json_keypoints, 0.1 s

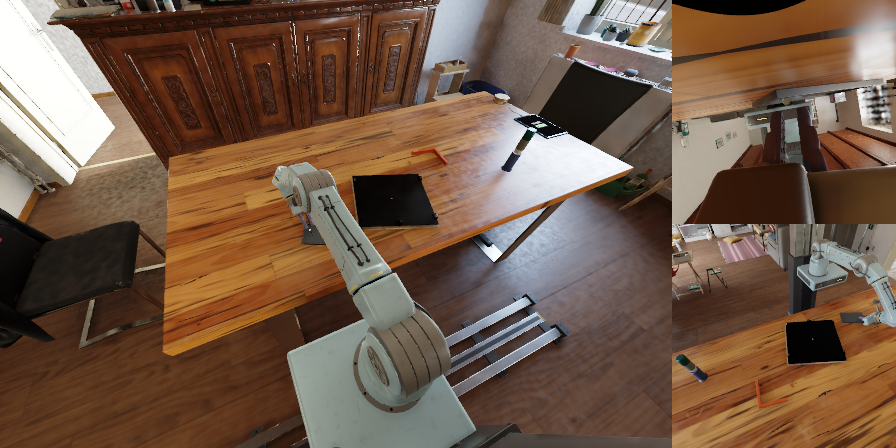R 591 30 30, -80 -12 -59, 14 -99 0, 14. Base. Camera 11 155 737, 59 -25 -77, -39 -92 0
{"arm": {"points": [687.2, 44.3, 100.7, 588.9, 47.1, 29.9, 593.7, 13.9, 29.8]}, "base": [0.0, 0.0, 0.000]}

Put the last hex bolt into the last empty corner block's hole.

{"arm": {"points": [680.0, 43.0, 90.9, 581.8, 45.7, 19.9, 586.6, 12.5, 19.9]}, "base": [0.0, -0.2, 0.000]}
